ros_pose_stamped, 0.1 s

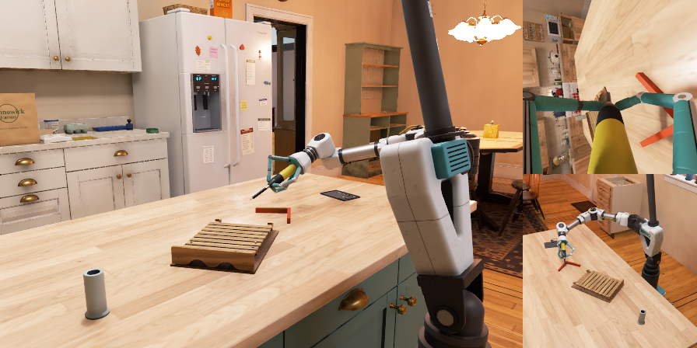R 737 -212 100, 27 83 -49, -60 -26 -76, 20, tips 0 -17 166, 14 8 166, -14 8 165. Base. Camera -233 831 446, 68 -71 -20, -73 -69 -1
pose: {position: {x: 0.7373, y: -0.2123, z: 0.1005}, orientation: {x: -0.792, y: 0.346, z: 0.048, w: 0.501}}
gripper: {position: 0.0199}
thumb: {thumb_x: 0.0000, thumb_y: -0.0166, thumb_z: 0.1656}
index: {index_x: 0.0143, index_y: 0.0078, index_z: 0.1655}
middle: {middle_x: -0.0143, middle_y: 0.0078, middle_z: 0.1653}
base: {forward: 0.0000, left: 0.0000, turn_left: 0.000}

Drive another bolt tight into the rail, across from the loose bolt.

pose: {position: {x: 0.7372, y: -0.2088, z: 0.1016}, orientation: {x: -0.794, y: 0.346, z: 0.047, w: 0.498}}
gripper: {position: 0.0052}
thumb: {thumb_x: 0.0000, thumb_y: 0.0044, thumb_z: 0.1508}
index: {index_x: -0.0056, index_y: -0.0035, index_z: 0.1505}
middle: {middle_x: 0.0108, middle_y: -0.0101, middle_z: 0.1443}
